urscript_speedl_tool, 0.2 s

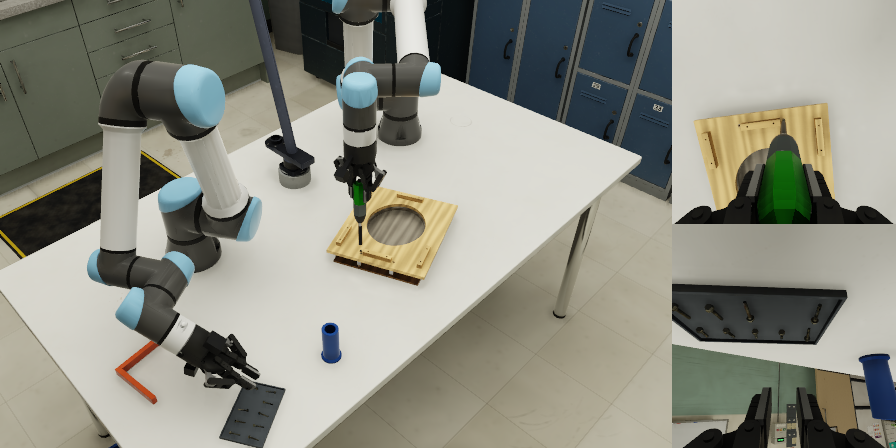R -222 1117 818, 79 58 -20, 24 2 97, 20. L 30 951 1232, 0 100 -1, -85 0 52, 30. Camera 1202, -2 65 76, 100 3 0

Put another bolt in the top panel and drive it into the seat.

speedl(in_tool([0.046, -0.017, 0.048, 0.03, -0.02, 0.09]), a=5) # right
rq_move(194) # right
speedl(in_tool([0.000, 0.000, 0.000, 0.00, 0.00, 0.00]), a=5) # left
rq_move(200) # left
